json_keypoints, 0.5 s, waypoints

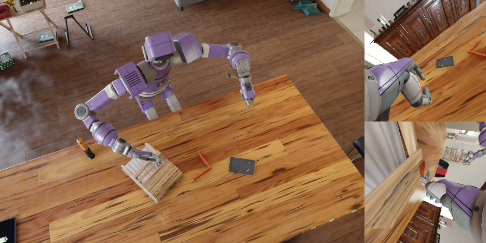R 463 -338 907, 90 -11 -42, 7 99 -12, 0, tips 65 96 79, 23 81 105, 5 84 111, -13 78 106. L 482 300 1023, 0 0 -100, -97 26 0, 13, tips 17 -27 106, 18 -67 108, 7 -44 74, -10 -40 66. Base. Camera 1140 -474 2397, -47 25 -84, 57 82 -7
{"right": {"points": [354.9, -324.8, 957.0, 462.4, -348.3, 908.1, 463.8, -328.5, 905.7], "thumb": [64.7, 95.8, 79.3], "index": [23.0, 80.6, 104.9], "middle": [4.9, 83.8, 110.7], "ring": [-13.3, 78.3, 105.7]}, "left": {"points": [481.7, 299.3, 1142.6, 466.0, 304.1, 1022.5, 497.8, 295.6, 1022.6], "thumb": [17.5, -27.3, 106.5], "index": [17.5, -66.8, 108.0], "middle": [6.5, -43.6, 74.5], "ring": [-9.9, -40.3, 66.0]}, "base": [0.0, 0.0, 0.000]}

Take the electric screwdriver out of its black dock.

{"right": {"points": [355.1, -324.8, 957.4, 462.4, -348.7, 908.1, 463.8, -328.1, 905.6], "thumb": [64.3, 96.4, 78.8], "index": [22.6, 80.5, 104.4], "middle": [4.9, 83.9, 110.7], "ring": [-12.8, 77.6, 106.0]}, "left": {"points": [481.6, 299.4, 1143.4, 465.9, 304.2, 1023.4, 497.4, 295.6, 1023.4], "thumb": [16.7, -28.0, 106.4], "index": [16.7, -66.7, 107.9], "middle": [6.5, -43.6, 74.6], "ring": [-9.9, -40.1, 65.6]}, "base": [-14.7, -2.7, -0.050]}
